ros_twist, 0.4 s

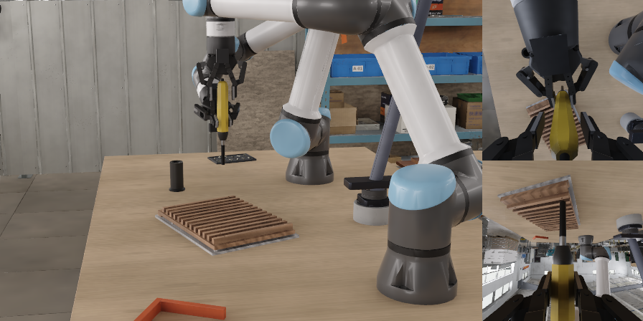R 354 -243 226, -8 94 -34, -100 -9 0, 29. L 354 -236 303, -1 0 -100, -100 5 1, 53. Camera 569 1569 539, -14 -96 -23, -99 15 0

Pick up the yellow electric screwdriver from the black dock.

right_twist: {linear: {x: 0.000, y: 0.000, z: 0.000}, angular: {x: 0.00, y: 0.00, z: 0.00}}
right_gripper: {position: 0.000}
left_twist: {linear: {x: 0.000, y: 0.000, z: -0.011}, angular: {x: 0.00, y: 0.00, z: 0.00}}
left_gripper: {position: 0.053}
